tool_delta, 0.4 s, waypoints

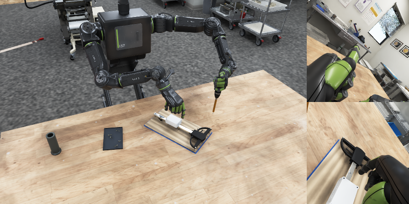R 114 805 936, -2 100 -3, 80 0 -61, 57, tips 15 -3 124, 15 96 125, 6 44 74, -10 40 66, -21 39 60. L 279 666 1006, -93 7 -37, -36 13 93, 0, tips 54 -100 78, 23 -46 56, 5 -32 57, -11 -28 52, -28 -41 73. Base. Camera 907, 0 62 79, 100 -1 0

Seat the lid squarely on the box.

R500500500500501500501t500500500i500500500m500500500r500500500l500500500 L496501500500499500500i500498499m500499500r500498499l501500498 B500500500
